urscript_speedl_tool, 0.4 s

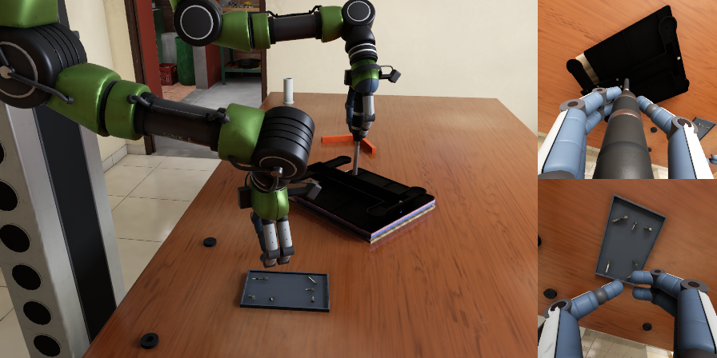R -7 431 616, 0 100 0, 33 0 -94, 10, tips 0 -14 129, 12 13 131, -12 13 131. L 202 330 968, 0 100 0, 16 0 -99, 20, tips 0 19 145, 12 -17 146, -12 -19 146. Base. Camera 511, -1 42 91, 100 2 0

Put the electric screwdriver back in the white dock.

speedl(in_tool([0.000, 0.000, 0.000, 0.00, 0.00, 0.00]), a=5) # right
rq_move(235) # right
set_thumb([0.000, 0.000, 0.000]) # right
set_index([0.000, 0.000, 0.000]) # right
set_middle([0.000, 0.000, 0.000]) # right
speedl(in_tool([0.000, 0.000, 0.000, 0.00, 0.00, 0.00]), a=5) # left
rq_move(245) # left
set_thumb([0.000, 0.000, 0.000]) # left
set_index([0.000, 0.000, 0.000]) # left
set_middle([0.000, 0.000, 0.000]) # left
set_base([0.000, 0.000, 0.000])
